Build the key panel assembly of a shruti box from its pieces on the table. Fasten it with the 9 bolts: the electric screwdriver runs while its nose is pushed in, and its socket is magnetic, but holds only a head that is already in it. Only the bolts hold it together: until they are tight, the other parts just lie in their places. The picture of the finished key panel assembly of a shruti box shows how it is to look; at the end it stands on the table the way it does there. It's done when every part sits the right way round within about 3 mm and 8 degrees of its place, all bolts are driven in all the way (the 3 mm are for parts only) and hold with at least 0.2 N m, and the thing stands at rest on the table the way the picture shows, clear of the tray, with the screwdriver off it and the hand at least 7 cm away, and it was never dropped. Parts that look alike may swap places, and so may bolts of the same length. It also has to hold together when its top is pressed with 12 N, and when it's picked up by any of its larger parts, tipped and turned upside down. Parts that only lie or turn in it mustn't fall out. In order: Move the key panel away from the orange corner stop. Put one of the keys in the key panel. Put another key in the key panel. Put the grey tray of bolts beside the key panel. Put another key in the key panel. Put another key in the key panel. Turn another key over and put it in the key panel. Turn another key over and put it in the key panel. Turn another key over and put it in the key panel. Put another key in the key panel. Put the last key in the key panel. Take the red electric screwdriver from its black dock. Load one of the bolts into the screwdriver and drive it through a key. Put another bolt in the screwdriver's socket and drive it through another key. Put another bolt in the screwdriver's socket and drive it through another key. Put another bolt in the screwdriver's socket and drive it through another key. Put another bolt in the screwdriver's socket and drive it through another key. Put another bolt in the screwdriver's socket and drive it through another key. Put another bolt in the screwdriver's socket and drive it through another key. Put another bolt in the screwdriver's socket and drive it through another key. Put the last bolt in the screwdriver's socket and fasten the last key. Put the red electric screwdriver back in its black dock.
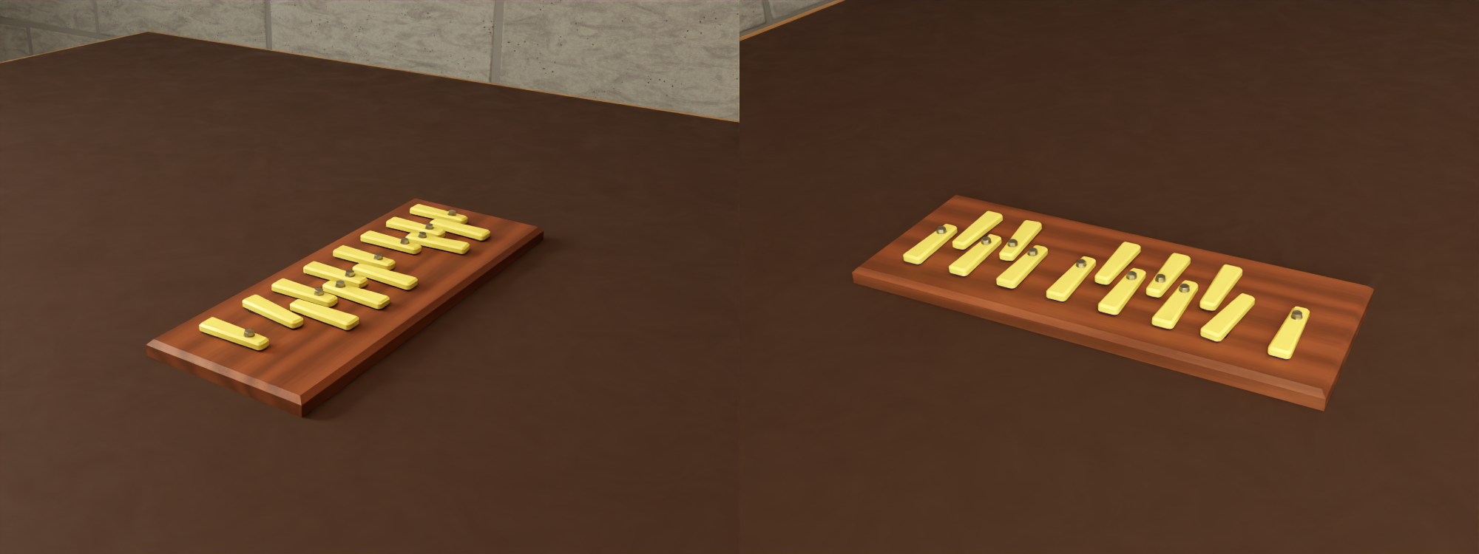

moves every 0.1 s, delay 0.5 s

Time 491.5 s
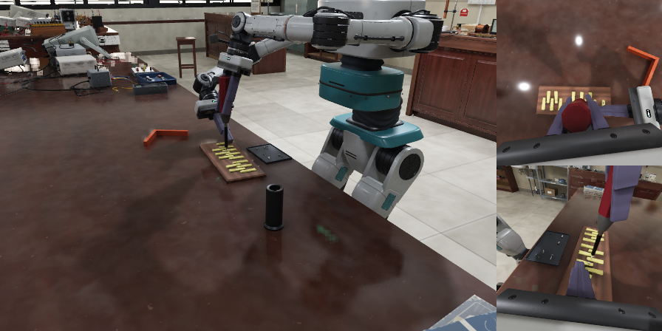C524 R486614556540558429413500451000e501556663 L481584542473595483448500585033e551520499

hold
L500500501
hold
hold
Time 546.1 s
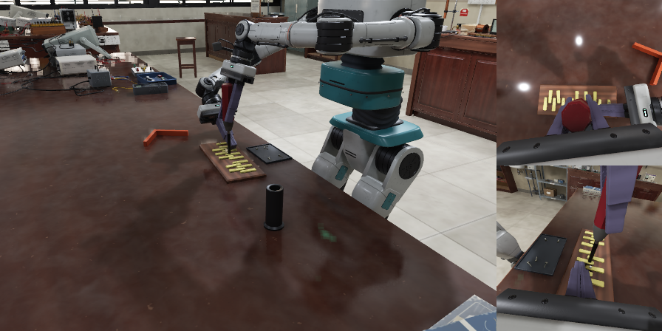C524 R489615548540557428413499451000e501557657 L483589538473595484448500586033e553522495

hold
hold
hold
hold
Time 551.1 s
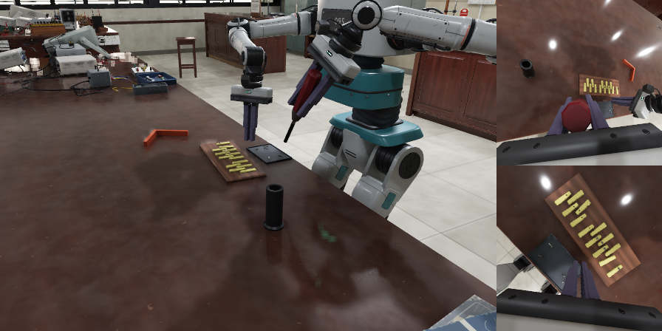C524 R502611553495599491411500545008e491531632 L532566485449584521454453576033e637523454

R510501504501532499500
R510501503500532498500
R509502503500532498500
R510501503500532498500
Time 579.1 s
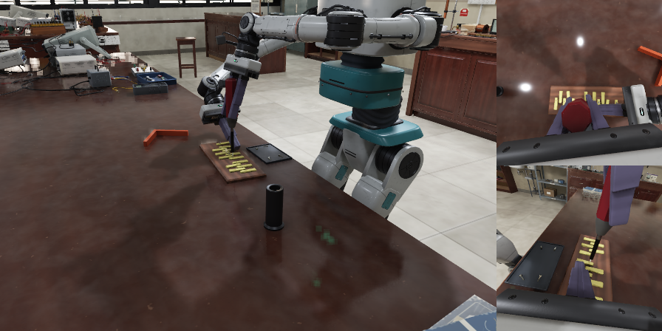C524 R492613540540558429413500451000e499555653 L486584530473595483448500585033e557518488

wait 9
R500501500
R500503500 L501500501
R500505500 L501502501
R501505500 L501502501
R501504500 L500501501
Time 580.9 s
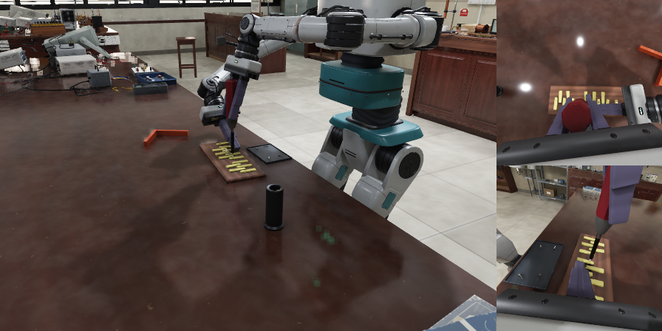C524 R492615540540558429413500451000e499555652 L486585530473595483448500585033e557519488

L500499500
hold
hold
hold
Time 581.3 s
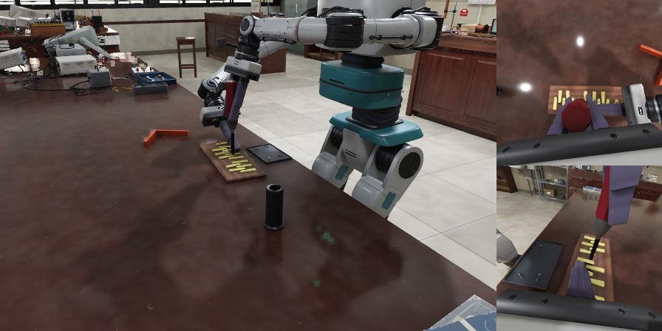C524 R492615540540558429413500451000e499556652 L487586530473595483448500585033e557519488

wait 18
L500500500
L500501500
L501501500
L501501500
L500501500
L500501500
L500500500
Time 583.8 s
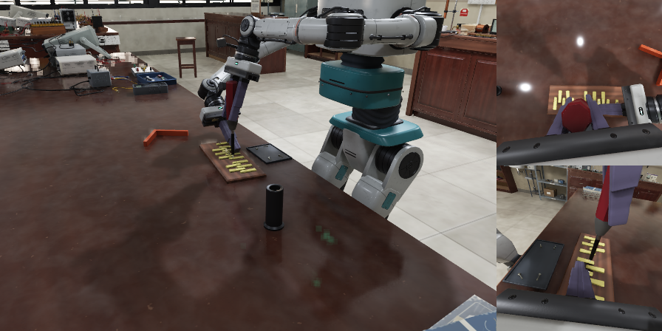C524 R492615540540558429413500451000e500556652 L486586530473595483448500585033e557519488

L500500500
hold
hold
hold
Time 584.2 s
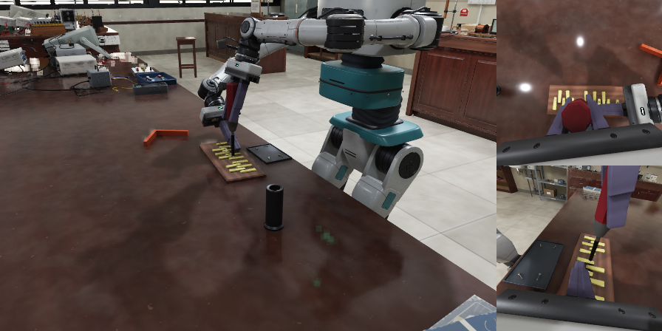C524 R492615540540558429413500451000e500556652 L487587530472595483448500585033e557520487

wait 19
L500500500
L500501500
L500502500
L500504500
L500505500
L500504500
L500504500
hold
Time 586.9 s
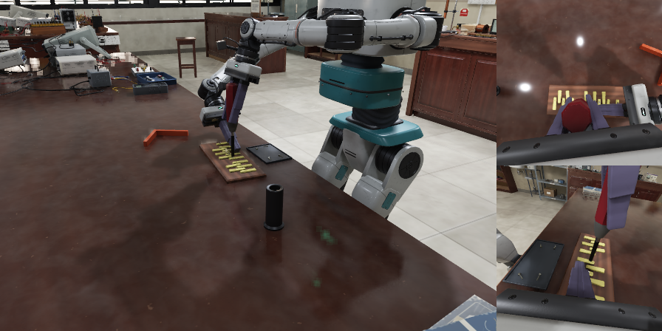C524 R492615540540558429413500451000e500556652 L487587530472595483448500585033e557520487

hold
hold
hold
L500504500
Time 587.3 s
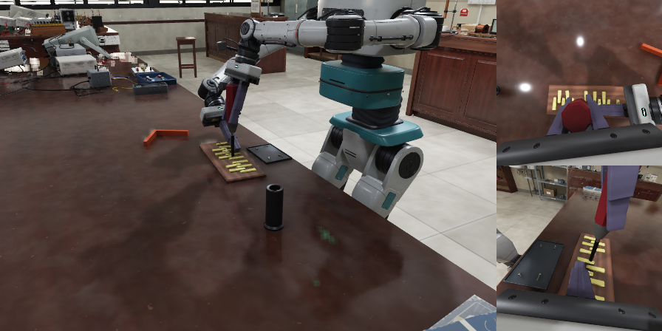C524 R492615540540558429413500451000e500556652 L487588530472595483448500585033e557520488

hold
hold
hold
hold
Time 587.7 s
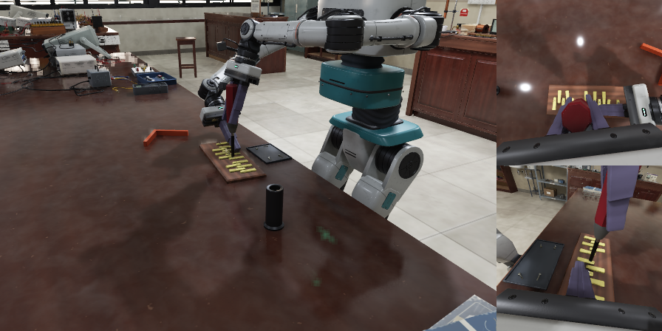C524 R492615540540558429413500451000e500556652 L487588530472595483448500585033e557520488

L500504500
hold
hold
hold
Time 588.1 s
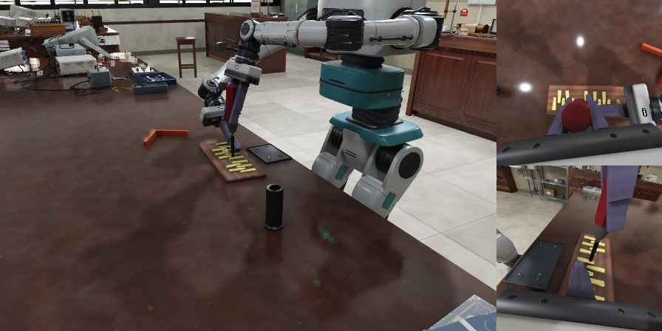C524 R492615540540558429413500451000e500556652 L486588530472595483448500585033e557521488

L500504500
hold
hold
hold
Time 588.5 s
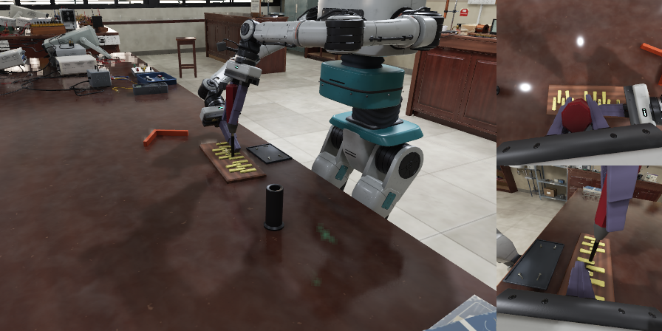C524 R492615540540558429413500451000e500556652 L486588530472595483448500585033e557521488

L500504500
hold
hold
L500504500
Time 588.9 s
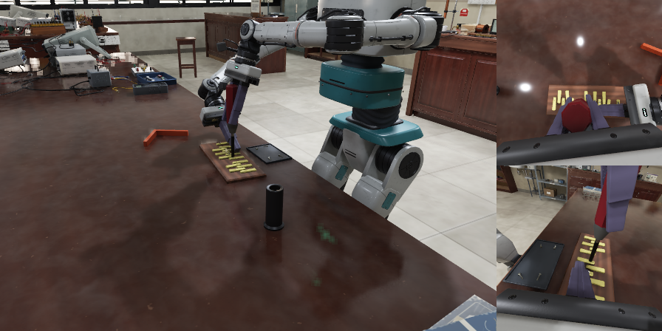C524 R492615540540558429413500451000e500556652 L486588530473595483448500585033e557521488

hold
hold
L500504500
hold
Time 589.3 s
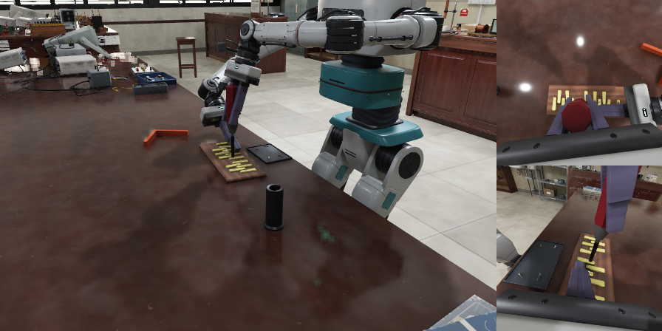C524 R492615540540558429413500451000e500556652 L486589530473595483448500585033e557521488

hold
L500504500
hold
hold
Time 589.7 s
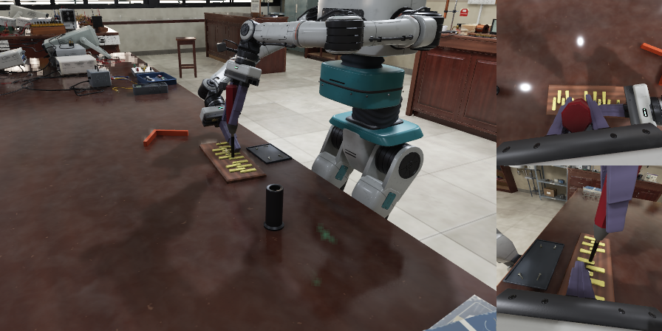C524 R492615540540558429413500451000e500556652 L486589530473595483448500585033e557521488

hold
hold
L501504501
hold
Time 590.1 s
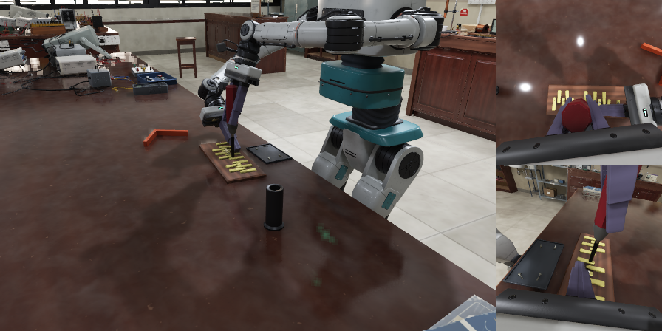C524 R492615540540558429413500451000e500556652 L486589530473595483448500585033e557521488

hold
L500504500
hold
L501504500
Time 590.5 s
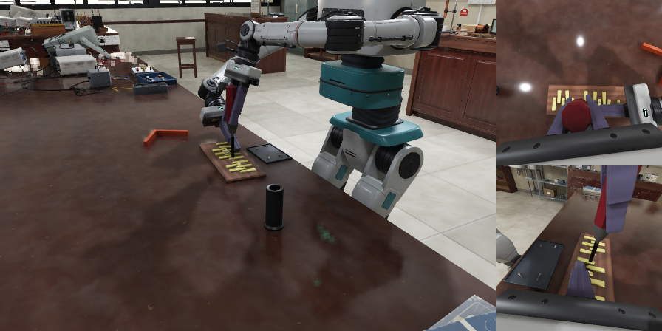C524 R492615540540558429413500451000e500556652 L486589530473595483448500585033e557521488

hold
hold
hold
hold
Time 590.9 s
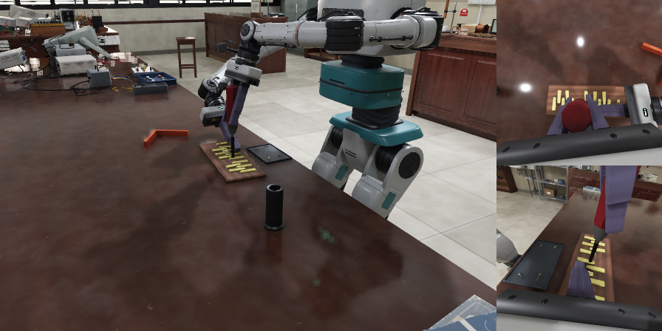C524 R492615540540558429413500451000e500556652 L487589530472595483448500585033e557521488

hold
hold
hold
hold
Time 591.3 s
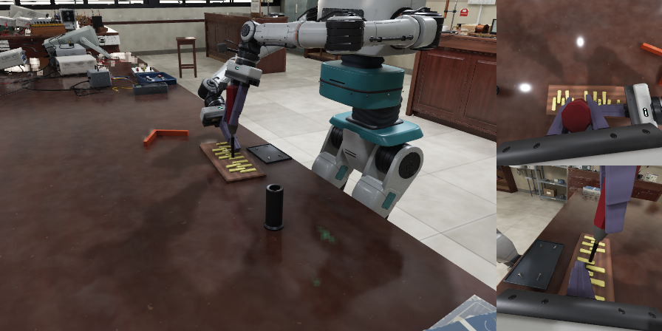C524 R492615540540558429413500451000e500556652 L487589530472594483448500585033e557521488

hold
hold
hold
hold
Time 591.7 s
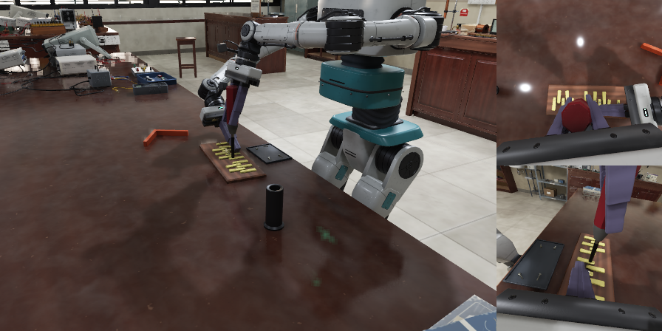C524 R492615540540558429413500451000e500556652 L487589530472594483448500585033e557521488

hold
hold
hold
hold
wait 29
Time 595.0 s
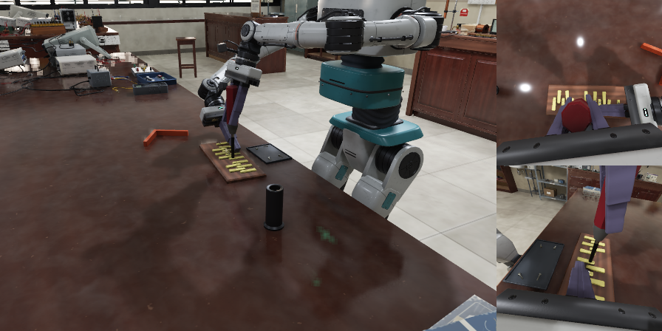C524 R492615540540558429413500451000e500556652 L487589530472594483448500585033e557521488

hold
hold
hold
hold
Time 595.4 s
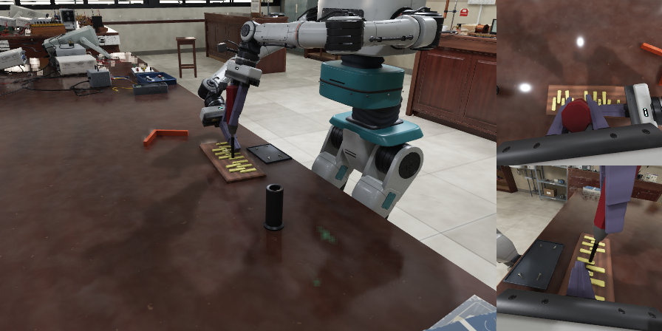C524 R492615540540558429413500451000e500556652 L487589530472594483448500585033e557521488

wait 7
L500501500
L501497500
L501494500
L500491500
L500481499
R500500501 L502474498
R499496501 L511477489503500502500
R499491501 L521481478506500504500
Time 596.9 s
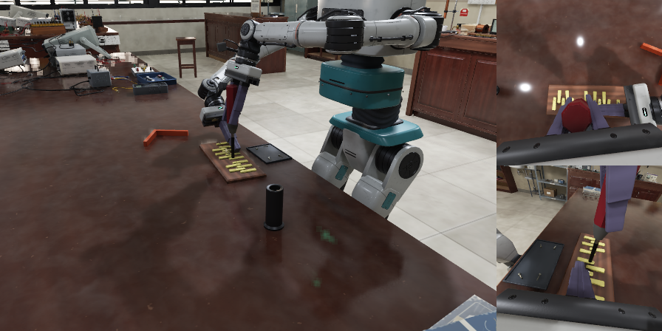C524 R492615540540558429413500451000e500556652 L487589530472595483448500585033e557521487

R501486500504502502500 L529484471508500504500
R503485500509503505514e489474505 L531488469508500504500
R505490499517505509507 L531490469508500504500
R507497497524507511508 L531492469508500504500
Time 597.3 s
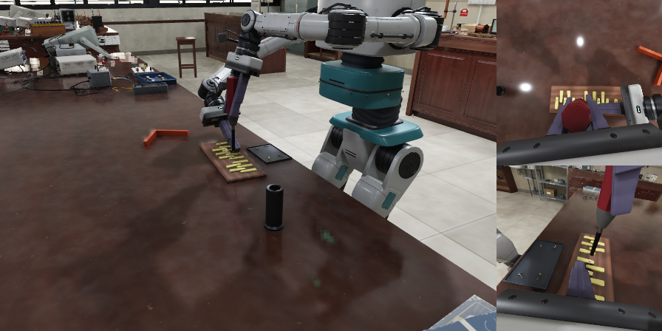C524 R492615541540558429413500451000e500556652 L488581529472595484448499586033e557517487

R509500495527509511500 L531492469508500504500e556503470
R509503497528509511495 L531492468508500504500
R510502498528509511500 L531490468508500504500
R512501499528510510500 L532490468508500504500
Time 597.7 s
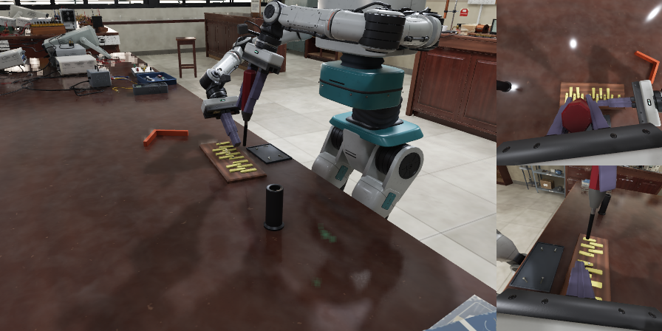C524 R492610541534566434411500454000e497550654 L500575517465594495449486585033e573517470

R511500499521516506500 L532489468508500505500
R508500499512523503500 L531489468508500505500
R506501500506528501500 L527490472507500504500
R506501498503531500500 L523491476506500503500
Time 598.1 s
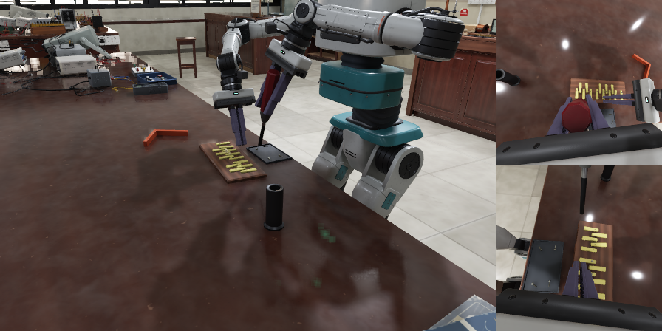C524 R496610539514592463406500465008e491532640 L513572503459591506450472582033e598519457

R506501497501531499500 L517493483504500502500
R506500497501531499500 L511495489503499501500
R506500498501531499500 L505498495
R506500498501531499500 L502499498500500500500
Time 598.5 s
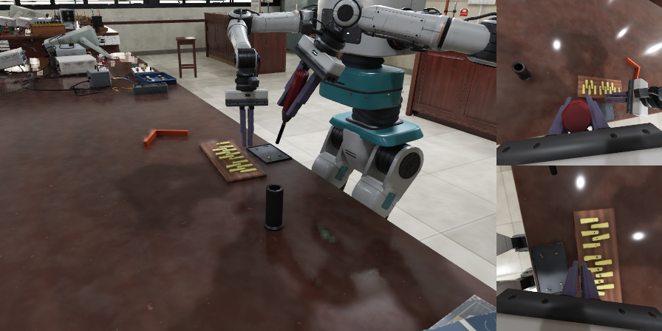C524 R500611539500599487400499492008e493523621 L527567489452586517453458578033e626522453

R507501498501531499500
R507501499501532499500
R508501499501532499500
R508500499501531499500
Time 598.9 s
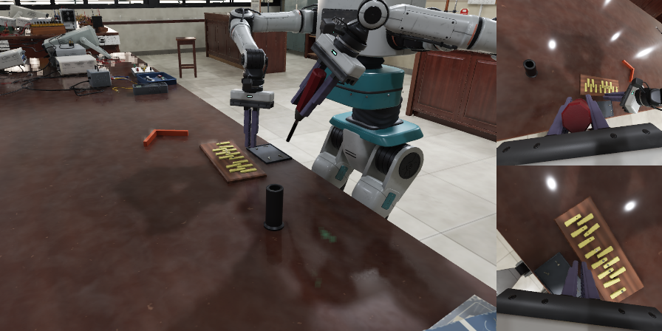C524 R503611538496599490408500538008e494522616 L533565483449583522454452575033e639522455

R508500499501531499500
R508501499501531499500
R508502499501531498500
R508502498500531498500e503499493
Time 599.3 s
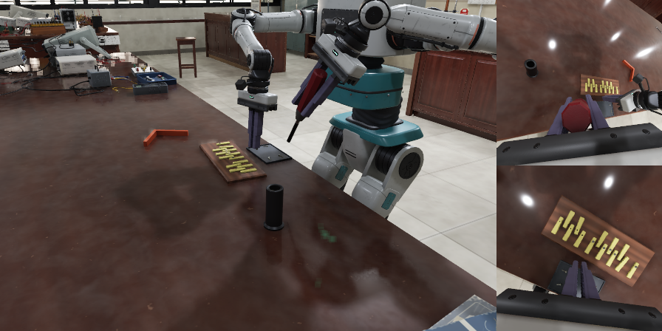C524 R505611537494600494431500572008e495522612 L533565483449583522454453575033e640522455

R508501498500531499500
R509501499500531499500
R509502499500531498500
R508501498499531498500
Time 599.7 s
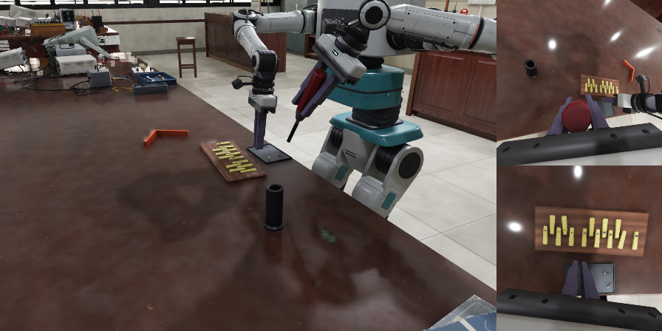C524 R509611536493600498471500596008e497523608 L533565483449583522454453575033e640522455

R508501498499531499500
R508501498499531499500
R508501498499531499500
R508501498499530499500
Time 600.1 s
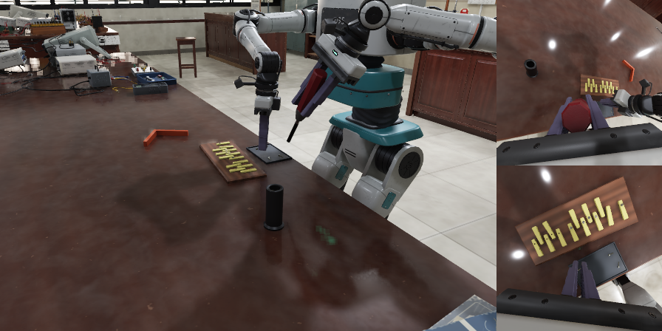C524 R512612536496600501518500598008e498523605 L533565483449583522454453575033e640521455

R506501499499524499500
R505501499499517499500e501498498
R506501498500513499500e507469488 Le500502500
R503504499500509500500e511457483
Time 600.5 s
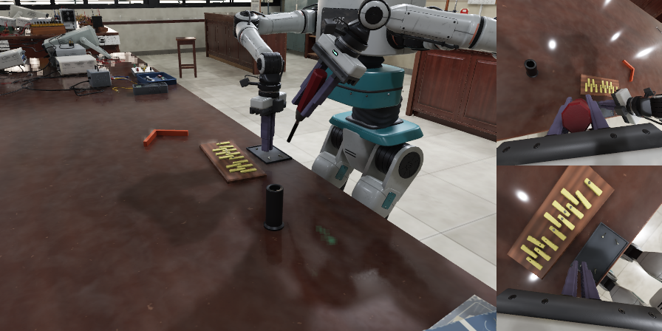C524 R516613535499600501565500576008e498524605 L533565483449583522454453575033e640521455

R499507500500505501500e508476489
R499506501
hold
R500502500
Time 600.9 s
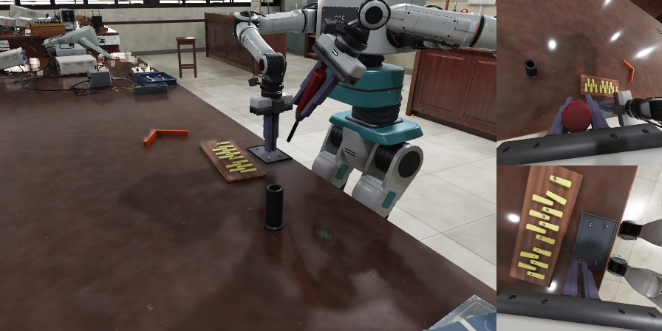C524 R519613534501600500586500551008e499524604 L533565483449583522454453575033e640521455

hold
hold
hold
hold
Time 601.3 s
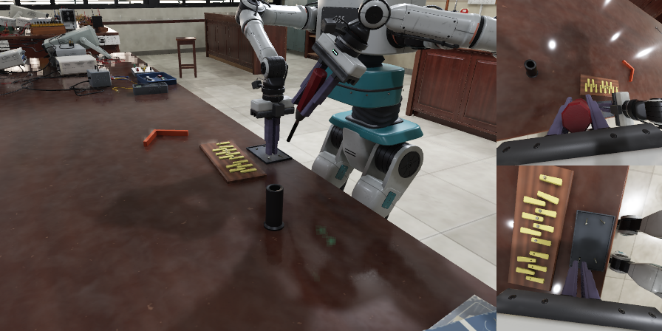C524 R519616534500600500589500545008e502513599 L533565483449583522454453575033e640521455

hold
hold
Re502495498
hold
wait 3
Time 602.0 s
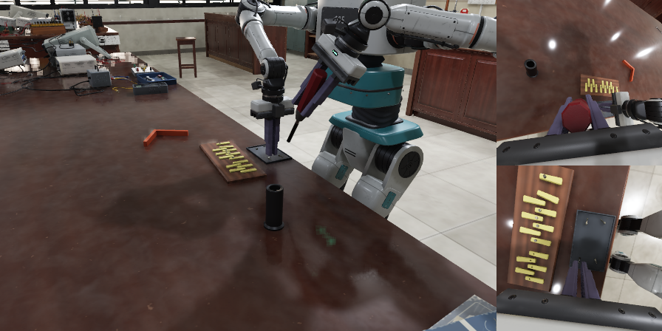C524 R519616534500600500589500545008e502514599 L533565483449583522454453575033e640521455

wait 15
R500500500500500500503
R499503501500498500500
R499506502500497500500
R499509502500497500500
R500509502500497500500
R501509501
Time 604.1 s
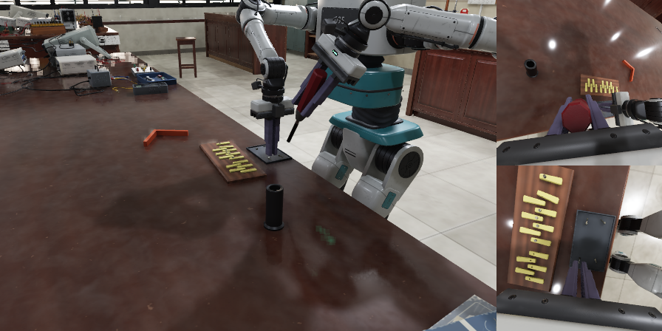C524 R519616534500600500589500545008e502512599 L533565483449583522454453575033e640521455

R500507500
hold
hold
R500500500500500500495
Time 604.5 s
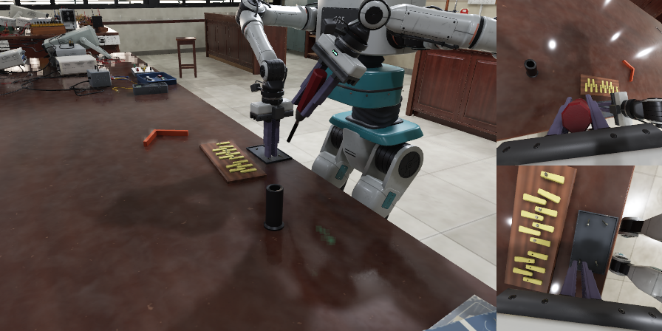C524 R518618534500600500588500548011e502514599 L533565483449583522454453575033e640521455

hold
hold
hold
hold
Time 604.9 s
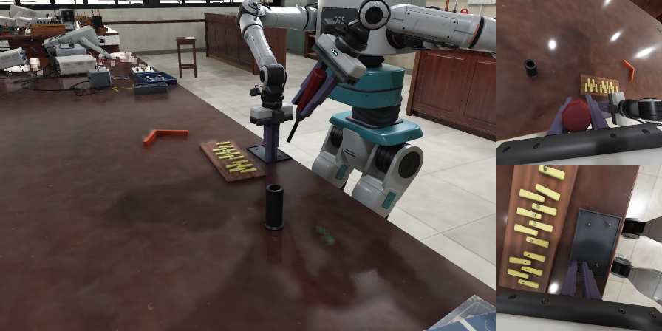C524 R519621535500600500587500549011e502516598 L533565483449583522454453575033e640521455

hold
R500500501500500500497
R499500502
R498500503
R498500503
R499500503500500500506
hold
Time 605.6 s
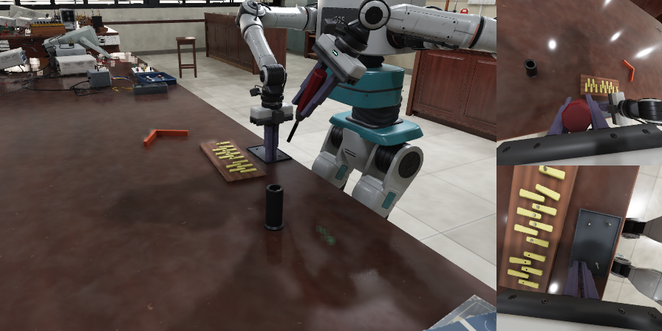C524 R519621534500600500587500549006e502516598 L533565483449583522454453575033e640521455

hold
hold
R500499500
R500495500
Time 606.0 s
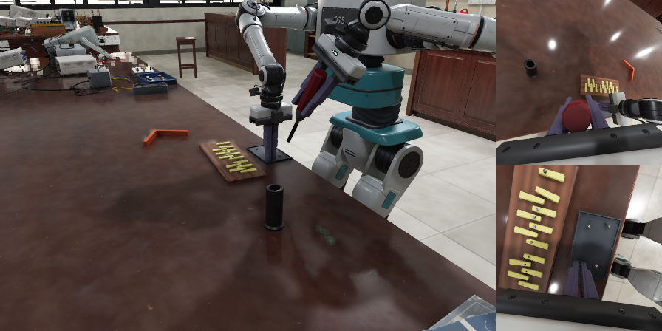C524 R518621535500600500587500549006e502516599 L533565483449583522454453575033e640521455

R501492499
R502491498500500500503
R502492497
hold
hold
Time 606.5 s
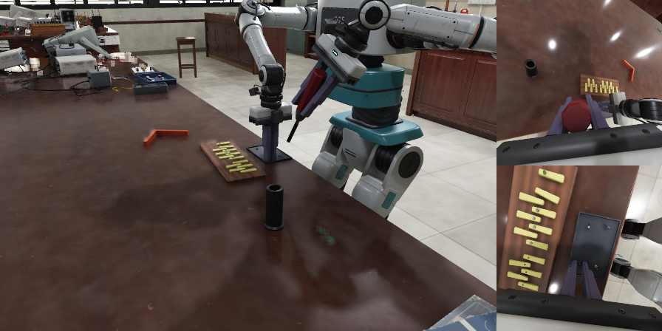C524 R518621536500600500587500549012e501515599 L533565483449583522454453575033e640521455

R500500500500500500494
hold
hold
R501500500500500500504
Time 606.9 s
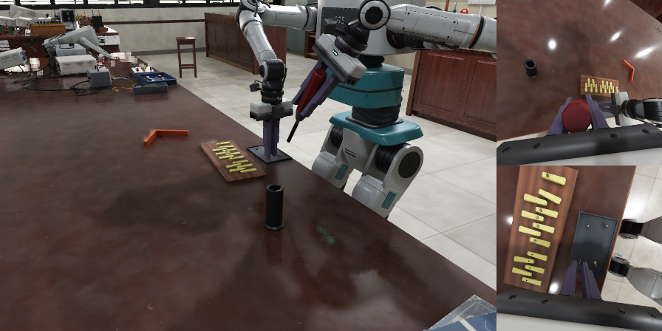C524 R518617535500600500587500549012e502513599 L533565483449583522454453575033e640521455

hold
hold
hold
hold
hold
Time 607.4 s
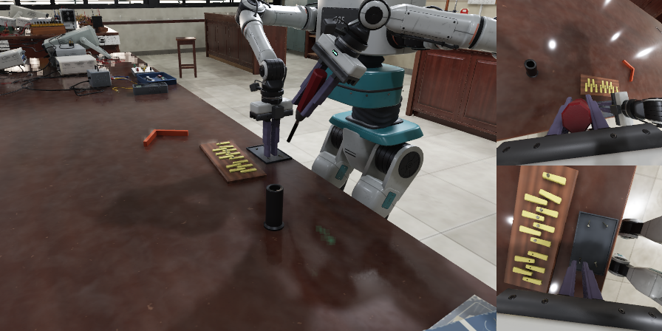C524 R518617535500600500587500549008e502513599 L533565483449583522454453575033e640521455

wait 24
R500503500
R500508500
R500510500
R500509500
R500505500499499500500
hold
R500500501500500500500
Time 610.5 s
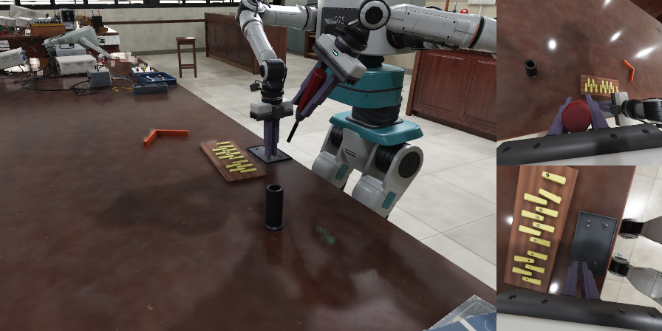C524 R519617535500600500587500549009e502514599 L533565483449583522454453575033e640521455

R500501501500500500491
R500501500500500500500
hold
hold
